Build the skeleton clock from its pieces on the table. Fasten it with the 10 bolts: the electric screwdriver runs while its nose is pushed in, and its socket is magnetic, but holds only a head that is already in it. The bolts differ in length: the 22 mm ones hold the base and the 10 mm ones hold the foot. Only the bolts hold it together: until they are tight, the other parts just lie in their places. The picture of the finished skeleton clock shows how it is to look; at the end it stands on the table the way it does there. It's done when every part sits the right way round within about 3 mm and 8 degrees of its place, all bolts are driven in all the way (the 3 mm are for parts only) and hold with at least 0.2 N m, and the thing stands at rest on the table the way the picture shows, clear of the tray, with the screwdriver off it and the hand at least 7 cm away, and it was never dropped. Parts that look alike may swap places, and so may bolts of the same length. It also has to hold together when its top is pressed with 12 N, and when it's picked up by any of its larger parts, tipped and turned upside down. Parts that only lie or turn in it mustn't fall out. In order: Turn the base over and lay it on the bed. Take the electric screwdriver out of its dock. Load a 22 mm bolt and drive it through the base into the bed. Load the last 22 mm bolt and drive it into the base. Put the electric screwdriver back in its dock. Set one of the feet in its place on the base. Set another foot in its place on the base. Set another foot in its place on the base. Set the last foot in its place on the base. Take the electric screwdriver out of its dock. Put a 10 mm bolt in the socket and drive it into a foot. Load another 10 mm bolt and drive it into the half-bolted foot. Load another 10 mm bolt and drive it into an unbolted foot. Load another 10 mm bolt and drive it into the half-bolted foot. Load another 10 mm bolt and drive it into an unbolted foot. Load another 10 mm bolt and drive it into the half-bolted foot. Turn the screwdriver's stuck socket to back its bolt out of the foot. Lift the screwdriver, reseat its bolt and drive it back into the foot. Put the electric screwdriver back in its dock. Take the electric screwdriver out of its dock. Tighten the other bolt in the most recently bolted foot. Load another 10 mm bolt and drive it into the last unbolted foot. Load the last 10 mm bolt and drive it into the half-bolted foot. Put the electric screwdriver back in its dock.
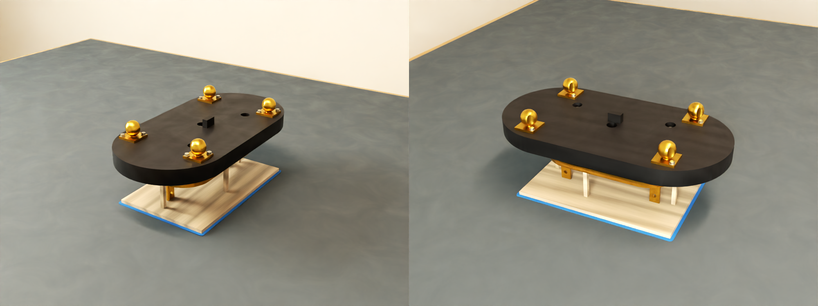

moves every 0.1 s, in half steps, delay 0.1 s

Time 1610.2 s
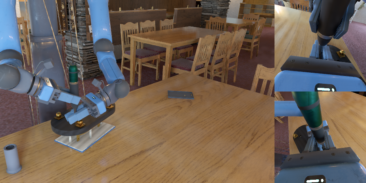C523 R451588452578547542545504411030e374569501 L442606447423530443440496580014e463566553

hold
hold
hold
hold
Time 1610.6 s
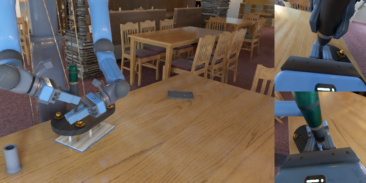C523 R451588452578547542545504411030e374569501 L442606447423530443440496580014e463566553

L500500500500500500514
R500498500500500500500 L500500500500500500505
hold
L498500502500510500500
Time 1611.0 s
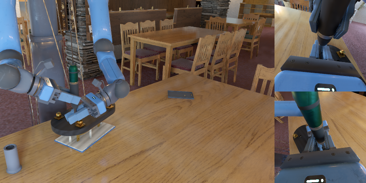C523 R451588452578547542545504411030e374569501 L442606447423529443440496580014e463566553

R500500500498500502500 L497500505500524500500
L497498507498532500500
L497498509500532500500
L497498507500520500500
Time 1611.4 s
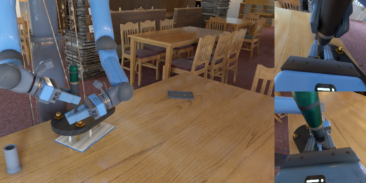C523 R451588453577548542545504411030e374569501 L442606448414529457455497589019e466561545

L498498502500508500500
hold
L500498500500500500481
hold
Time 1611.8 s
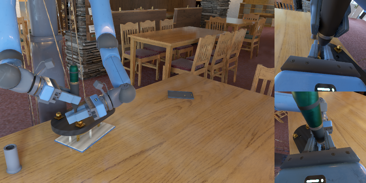C523 R451588453577548542545504411030e374569501 L441606449412529463460496592019e469557539

hold
hold
hold
hold
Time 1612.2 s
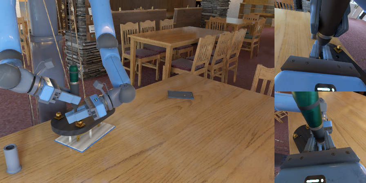C523 R451588453577548542545504411030e374569501 L441606449412528463460496592014e468557539

hold
hold
hold
hold
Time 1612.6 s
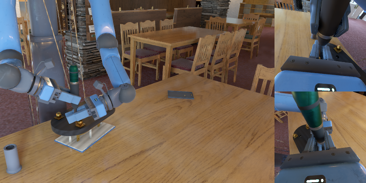C523 R451588453577548542545504411030e374569501 L441606449412528463460496592014e468557539

hold
hold
hold
hold
